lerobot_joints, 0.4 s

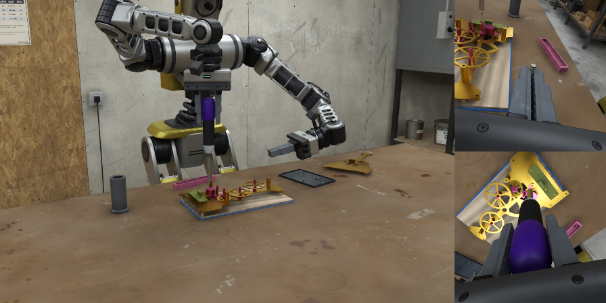R joints 117 30 -122 73 -62 81 65, 536 -202 233, -1 1 -100, -50 -86 0, 35. L joints 44 34 -56 72 -46 69 -93, 456 45 96, -17 -96 -21, -99 17 0, 2. Torso joints 372. Base. Camera 1568 -702 450, -85 46 -25, 47 88 -1
{"right_j1.pos": 116.8, "right_j2.pos": 29.6, "right_j3.pos": -121.7, "right_j4.pos": 73.5, "right_j5.pos": -61.9, "right_j6.pos": 81.1, "right_j7.pos": 65.2, "right_grip.pos": 31, "left_j1.pos": 44.0, "left_j2.pos": 33.6, "left_j3.pos": -56.2, "left_j4.pos": 72.5, "left_j5.pos": -46.4, "left_j6.pos": 69.1, "left_j7.pos": -93.4, "left_grip.pos": 2, "t1.pos": 372.2, "forward.pos": 0.0, "left.pos": 0.0, "turn_left.pos": 0.0}

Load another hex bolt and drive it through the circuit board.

{"right_j1.pos": 116.3, "right_j2.pos": 29.2, "right_j3.pos": -121.7, "right_j4.pos": 73.3, "right_j5.pos": -62.0, "right_j6.pos": 80.8, "right_j7.pos": 65.3, "right_grip.pos": 22, "left_j1.pos": 44.0, "left_j2.pos": 33.6, "left_j3.pos": -56.2, "left_j4.pos": 72.5, "left_j5.pos": -46.4, "left_j6.pos": 69.1, "left_j7.pos": -93.5, "left_grip.pos": 3, "t1.pos": 372.2, "forward.pos": 0.0, "left.pos": -0.1, "turn_left.pos": 0.0}
